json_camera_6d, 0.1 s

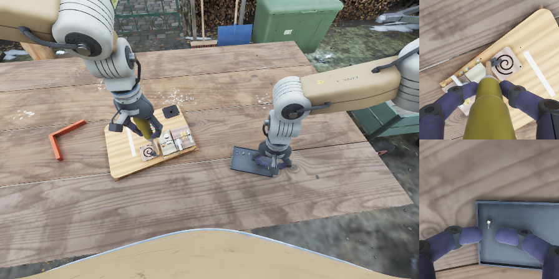R 207 94 616, 12 57 81, -96 -15 25, 12, tips 0 -15 130, 0 14 131. L -183 -17 517, -1 55 83, -98 -16 9, 21, tips 0 19 146, 0 -19 146. Base. Head 0 57. Camera 586, 0 -54 -84
{"right": {"position": [0.207, 0.094, 0.616], "rotation": [-0.262, 0.810, -0.524, -0.957, -0.148, 0.249], "gripper": 0.012, "thumb": [0.000, -0.015, 0.130], "index": [0.000, 0.014, 0.131]}, "left": {"position": [-0.183, -0.017, 0.517], "rotation": [-0.188, 0.817, -0.546, -0.982, -0.165, 0.092], "gripper": 0.021, "thumb": [0.000, 0.019, 0.146], "index": [0.000, -0.019, 0.146]}, "base": [0.000, 0.000, 0.000], "head": [-0.001, 0.994]}

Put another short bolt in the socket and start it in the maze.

{"right": {"position": [0.207, 0.094, 0.616], "rotation": [-0.263, 0.809, -0.526, -0.957, -0.149, 0.250], "gripper": 0.013, "thumb": [0.000, -0.015, 0.130], "index": [0.000, 0.015, 0.130]}, "left": {"position": [-0.183, -0.017, 0.517], "rotation": [-0.188, 0.817, -0.545, -0.982, -0.165, 0.093], "gripper": 0.007, "thumb": [0.000, -0.011, 0.130], "index": [0.000, 0.025, 0.118]}, "base": [0.000, 0.000, 0.000], "head": [-0.002, 0.994]}
